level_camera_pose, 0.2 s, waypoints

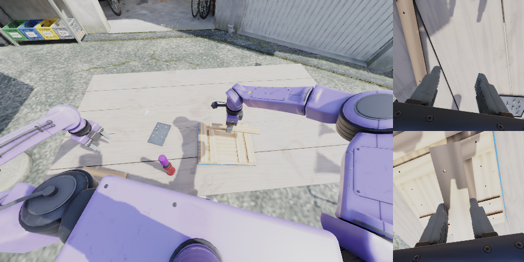R 171 582 367, 5 100 -6, 17 5 98, 37. L -448 568 266, -1 100 0, 38 0 92, 58. Base. Camera 1467, 0 86 51, 100 0 0
R543645342505600494517505598037 L388642316499600500538500592058 B500500500

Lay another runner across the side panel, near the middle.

R544647341503600494538505592027
